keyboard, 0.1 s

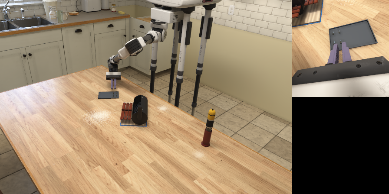R -210 854 1614, 8 62 -78, -99 0 -10, 11. Base. Camera 891, 2 50 87, 100 -4 0

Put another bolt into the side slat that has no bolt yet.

> f1 s3
